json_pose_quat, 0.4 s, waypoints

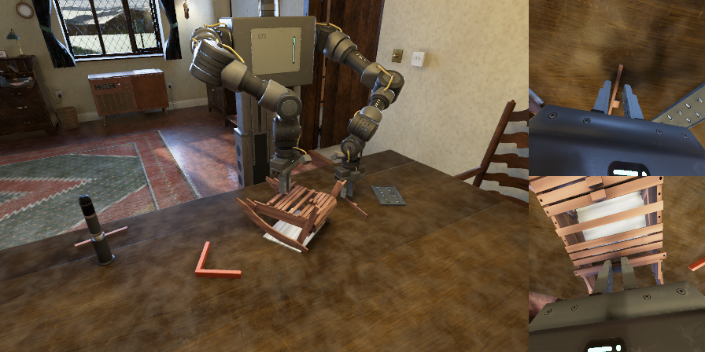R 519 -153 153, 0 0 -100, 54 -84 0, 17. L 481 145 33, 0 0 -100, 3 100 0, 22. Base. Camera 1287 -552 657, -81 34 -47, 40 92 -2
{"right": {"position": [0.519, -0.153, 0.153], "rotation": [0.001, 0.960, 0.282, 0.001], "gripper": 0.017}, "left": {"position": [0.481, 0.145, 0.033], "rotation": [0.001, 0.013, 1.000, -0.002], "gripper": 0.022}, "base": [0.000, 0.000, 0.000]}

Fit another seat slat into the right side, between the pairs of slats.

{"right": {"position": [0.518, -0.152, 0.146], "gripper": 0.000}, "left": {"position": [0.480, 0.144, 0.022], "rotation": [-0.003, 0.007, 1.000, -0.001]}}
